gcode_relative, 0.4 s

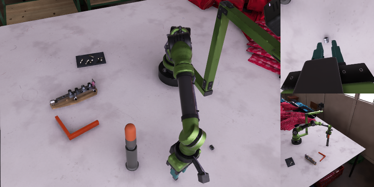R 238 496 56, 3 -12 -99, -95 -31 1, 24. Camera 510 875 858, -25 -67 -70, -93 35 -1

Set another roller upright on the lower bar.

G91 G1 X0.4 Y7.5 Z-16.4 A-0.7 B0.0 C-1.6 S24.5
